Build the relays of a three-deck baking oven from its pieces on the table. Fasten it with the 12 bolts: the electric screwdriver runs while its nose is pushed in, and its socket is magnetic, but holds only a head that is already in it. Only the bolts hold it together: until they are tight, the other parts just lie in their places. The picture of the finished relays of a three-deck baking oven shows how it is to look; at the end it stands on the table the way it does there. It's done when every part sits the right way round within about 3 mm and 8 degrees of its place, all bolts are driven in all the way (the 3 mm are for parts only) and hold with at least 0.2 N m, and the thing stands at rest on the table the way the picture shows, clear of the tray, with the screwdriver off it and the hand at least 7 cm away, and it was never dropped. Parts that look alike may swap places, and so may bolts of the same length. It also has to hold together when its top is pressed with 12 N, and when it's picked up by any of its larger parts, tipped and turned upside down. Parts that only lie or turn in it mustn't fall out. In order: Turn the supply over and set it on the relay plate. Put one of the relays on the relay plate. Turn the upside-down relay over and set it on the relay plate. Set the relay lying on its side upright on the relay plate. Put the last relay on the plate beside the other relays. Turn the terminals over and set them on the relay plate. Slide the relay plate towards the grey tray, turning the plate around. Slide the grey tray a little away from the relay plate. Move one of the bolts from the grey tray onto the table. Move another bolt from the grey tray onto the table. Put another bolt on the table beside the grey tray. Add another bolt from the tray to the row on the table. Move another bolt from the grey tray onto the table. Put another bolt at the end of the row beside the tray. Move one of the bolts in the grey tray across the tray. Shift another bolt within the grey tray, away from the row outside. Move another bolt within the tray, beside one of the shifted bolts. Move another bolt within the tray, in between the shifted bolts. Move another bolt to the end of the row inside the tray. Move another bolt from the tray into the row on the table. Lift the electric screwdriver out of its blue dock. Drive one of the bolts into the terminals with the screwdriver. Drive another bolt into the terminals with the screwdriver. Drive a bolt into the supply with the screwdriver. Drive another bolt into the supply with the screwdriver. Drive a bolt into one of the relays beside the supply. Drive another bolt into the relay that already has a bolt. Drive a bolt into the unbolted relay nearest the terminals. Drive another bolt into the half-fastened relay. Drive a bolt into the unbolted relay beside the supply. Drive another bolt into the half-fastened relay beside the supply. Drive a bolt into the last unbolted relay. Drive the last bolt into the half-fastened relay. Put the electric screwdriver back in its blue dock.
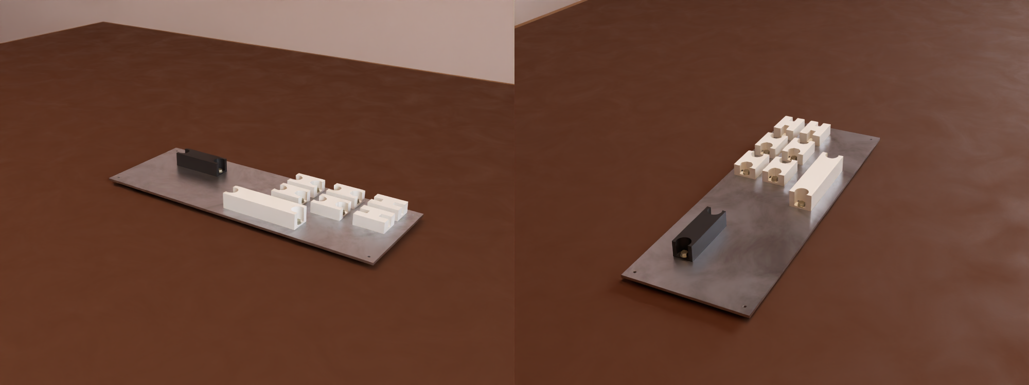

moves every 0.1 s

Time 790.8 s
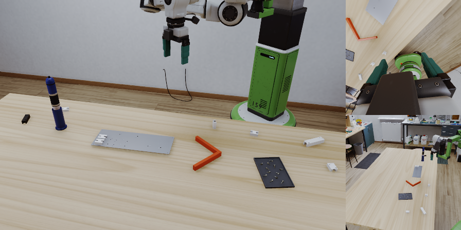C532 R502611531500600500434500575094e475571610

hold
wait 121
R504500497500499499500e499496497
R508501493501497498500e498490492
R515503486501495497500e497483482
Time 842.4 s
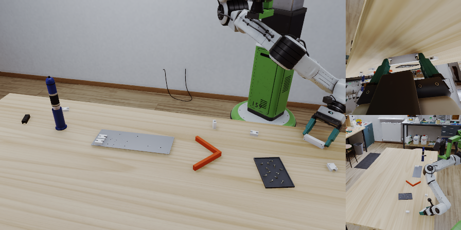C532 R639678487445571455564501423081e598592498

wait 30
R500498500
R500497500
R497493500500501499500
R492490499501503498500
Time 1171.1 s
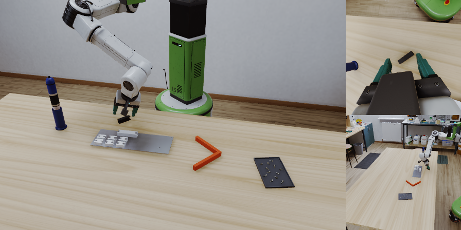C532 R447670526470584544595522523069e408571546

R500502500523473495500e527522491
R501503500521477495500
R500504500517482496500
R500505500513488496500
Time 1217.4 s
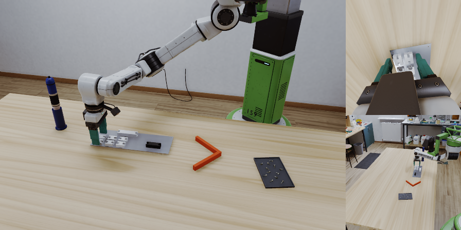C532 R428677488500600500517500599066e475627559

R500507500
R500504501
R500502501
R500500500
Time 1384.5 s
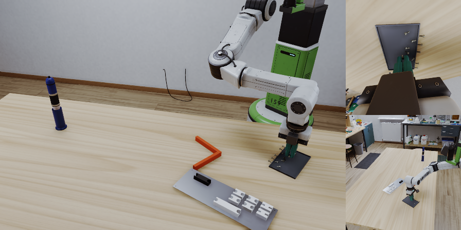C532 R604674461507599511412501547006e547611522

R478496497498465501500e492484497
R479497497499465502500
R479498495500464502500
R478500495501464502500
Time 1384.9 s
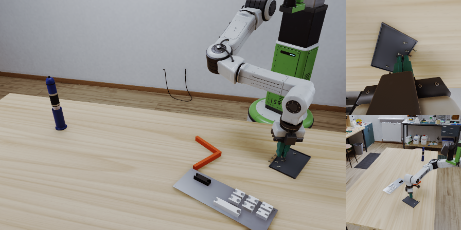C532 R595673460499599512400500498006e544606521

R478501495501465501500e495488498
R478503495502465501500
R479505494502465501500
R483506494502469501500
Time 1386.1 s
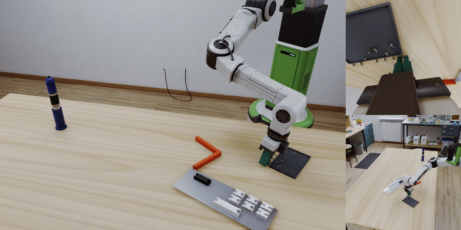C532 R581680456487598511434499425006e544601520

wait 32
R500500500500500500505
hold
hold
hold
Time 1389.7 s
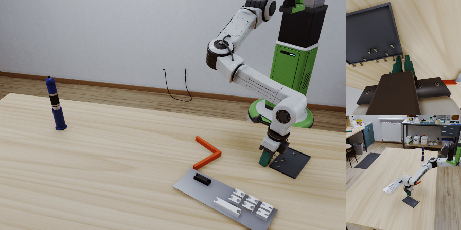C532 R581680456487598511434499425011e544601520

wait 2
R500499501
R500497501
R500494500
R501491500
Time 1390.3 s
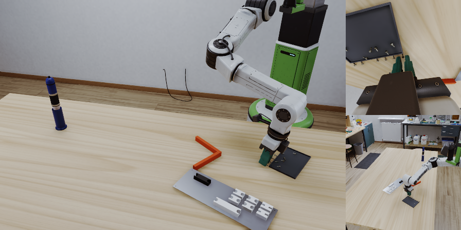C532 R581679456487598511434499425011e543601520

R503489501501502500500
R506488502501505500500
R510489502502508500500
R513491504502511501500
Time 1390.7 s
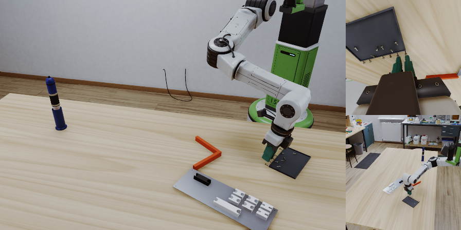C532 R584674457488598514428501431011e544599519

R516493504503514501500e510497493
R518496505503517501500
R520498505503518502500
R521500506504518502500
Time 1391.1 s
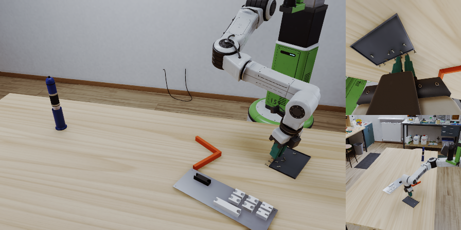C532 R592673459489597521413501450011e549600516

R520501505504517502500
R519503505504516502500
R516504504503514502500
R513504503502511502500e511501495
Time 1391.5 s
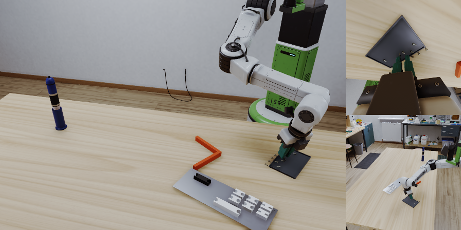C532 R599674460492596528404501471011e555602513

R509503502502508502500
R506502501501505501500
R502502501
hold
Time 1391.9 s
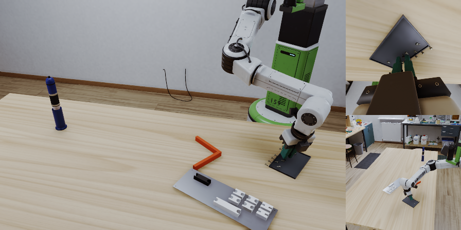C532 R601675461493595530403500477011e557602512

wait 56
R500500501
R500501503
R499502505
R498504507
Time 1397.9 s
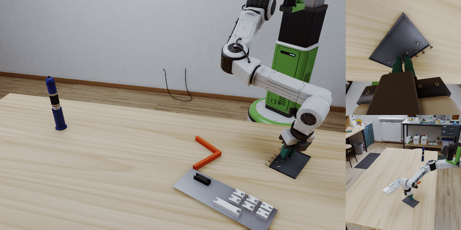C532 R601676462493595530403500477011e556603513

R498505508
R499507506
R500506503
R500504501
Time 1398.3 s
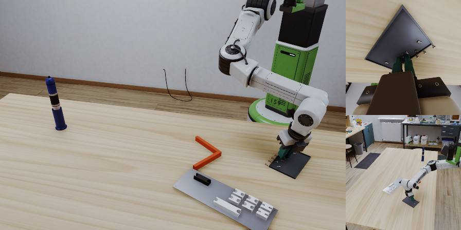C532 R601678464493595530403500477011e555605515

R500502500
hold
hold
R500499500500500500495
hold
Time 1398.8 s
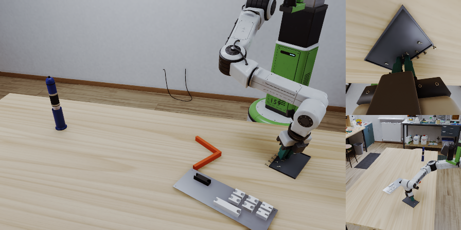C532 R601679464493595530403500477011e555605515

hold
hold
hold
hold
R500499500500500500497
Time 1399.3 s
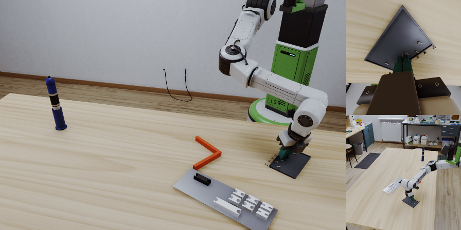C532 R601679464493595530403500477006e555605515

R500497500
R500494500
R500493500
R501493500
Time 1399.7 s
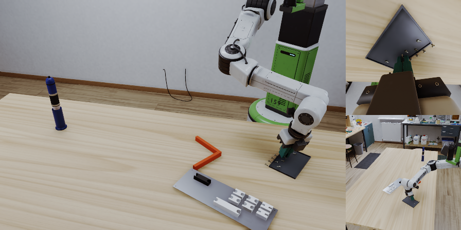C532 R601677464493595530403500477006e554604514

hold
hold
hold
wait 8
R500498499500499500500
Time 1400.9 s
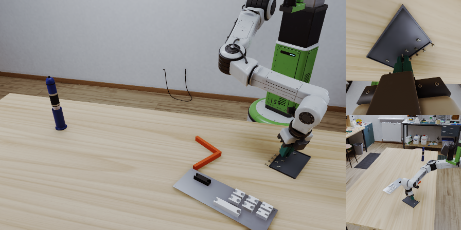C532 R601676464493595530403500477006e554604514

R499497497500497500500
R500496493500494500500
R500496489499490500500
R501496486499486500500
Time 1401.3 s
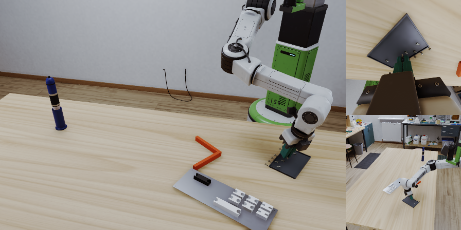C532 R601675461490595528406500466006e556602513

R501496483499483500500
R501497480500482500500e517490489
R501499479500482500500
R502501479500482500500
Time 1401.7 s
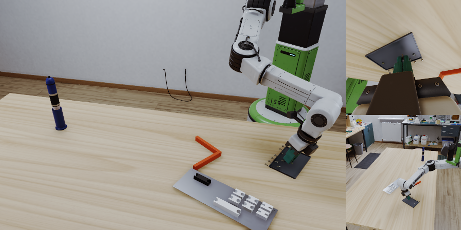C532 R601674452483595525418500443006e564599508

R502502480500482500500
R501504483500484501500
R501505485500486501500
R501506490500490500500
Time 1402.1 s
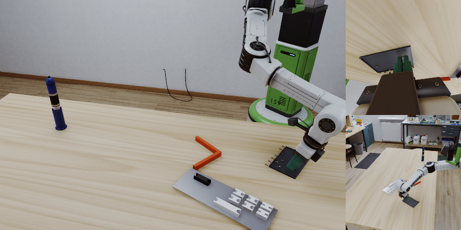C532 R602676445477595521433500426006e572599505

R500507494500494500500
R500506497
R501505498
R500504500
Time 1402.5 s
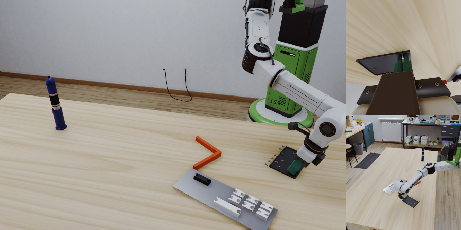C532 R602678444476595520435500424006e576600505

hold
hold
R500500500
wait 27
R500500500500500500505
hold
hold
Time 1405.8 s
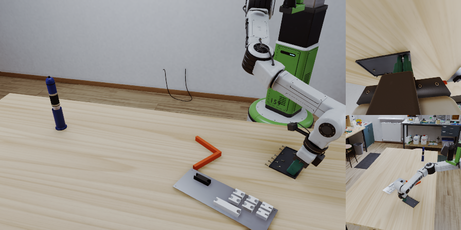C532 R602679444476595520435500424006e576600505

hold
hold
hold
R500499501
R500497501
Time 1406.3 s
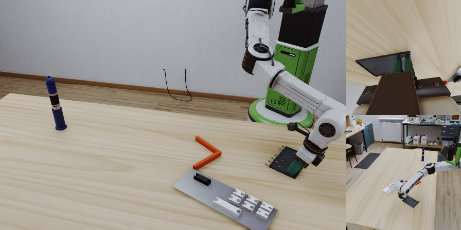C532 R602679444476595520435500424011e576600505

R500494500
R500491500500499500500
R500489502500496499504e493491499
R500488503501490497500
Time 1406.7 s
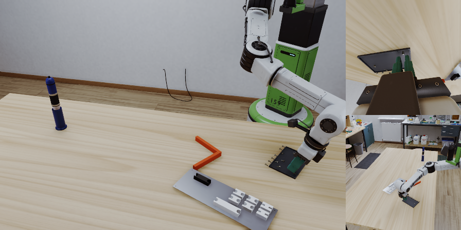C532 R602675445477595519438501421011e574598505

R501488505502484495500
R503491507502478493500
R503493509502472492500
R504496511503468492500e478496506
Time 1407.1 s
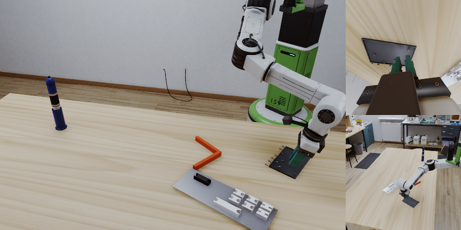C532 R603672448480597514470508405015e566596507

R505498512503467492500
R506498512502467491500
R505497511501466492500e482496508
R505499511501466493500
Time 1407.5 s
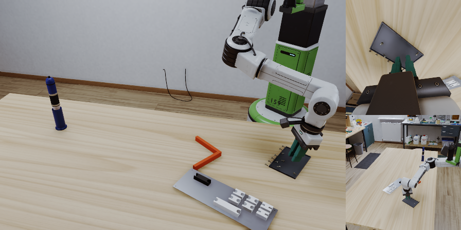C532 R605671453486599508520511403015e558595510

R505499510500466493500
R505501511500466494500e484498507
R505500511499466494500
R505500511499466495500
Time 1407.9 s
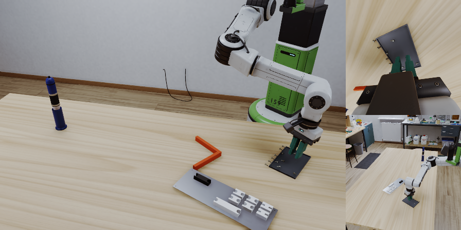C532 R607671457492600502565507425015e551594513

R504500511498466496500
R505500511498465496500e487496506
R505501511497465496500
R505502511497466497500
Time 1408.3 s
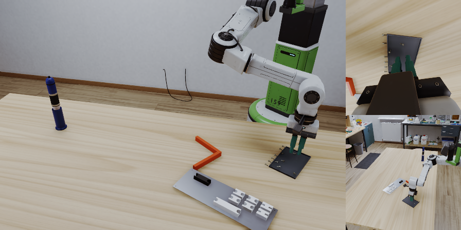C532 R609671462498600496594500466015e545593516

R505502511496466498500e489496506
R505503511495466498500
R505504511495466499500
R505505510495467499500
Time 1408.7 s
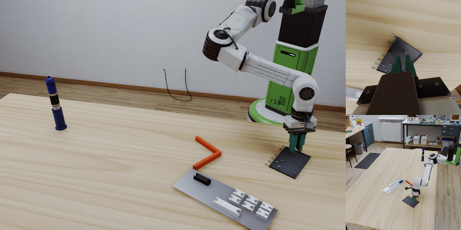C532 R611673466504599489599498516015e541592519

R505505509495469500500e493495505
R502505507495474500500
R501505505496481500500
R501504504498488500500
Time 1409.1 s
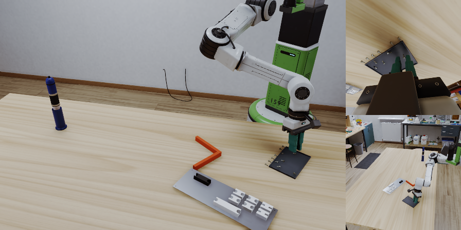C532 R612675469508599485588500548015e538591521

R501502502499494500500
hold
hold
R500499500500500500500
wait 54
R501500500
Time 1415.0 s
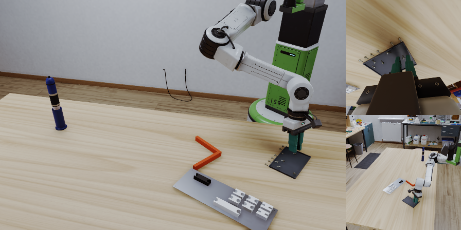C532 R613676469509598485586500551015e538591521

R502501498
R503501496
R504503494
R504505494
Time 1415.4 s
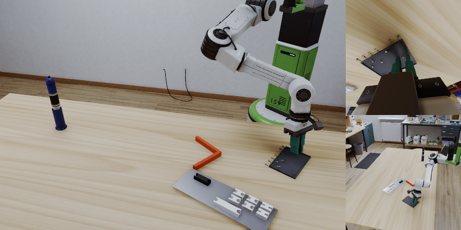C532 R614677467509598485586500551015e540591520

R503506496
R501506498
R500505499
R500503500
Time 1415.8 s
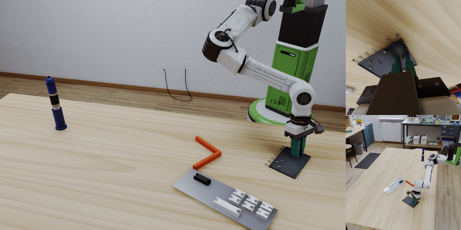C532 R614679466509598485586500551015e541593519

R500501500
hold
R500500500500500500491
hold
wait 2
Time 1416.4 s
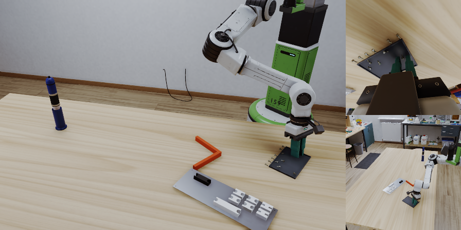C532 R614679466509598485586500551014e541593519

hold
hold
hold
R500497500
R500495500
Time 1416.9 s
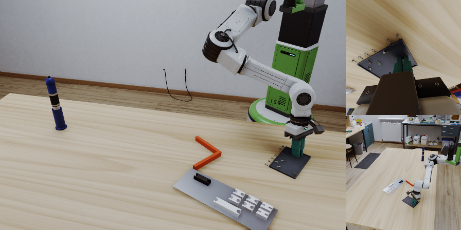C532 R614679466509598485586500551006e541593519

R500493500
R500493501
hold
R500498500
